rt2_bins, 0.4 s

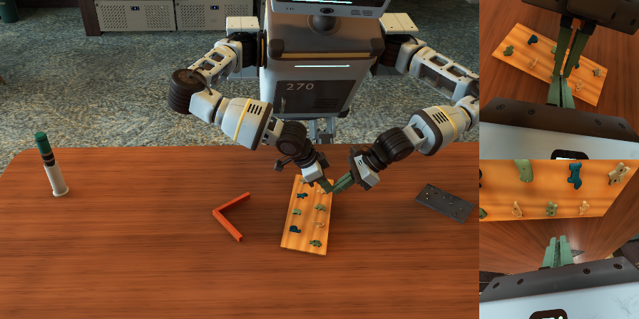R 484 -12 89, 0 56 -83, -100 0 0, 6. L 484 16 81, 0 -66 -76, -100 0 0, 2. Base. Camera 1353 -278 893, -78 1 -63, 2 100 0

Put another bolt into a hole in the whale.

0 128 128 129 128 128 128 255 128 128 128 128 128 128 232 128 128 128
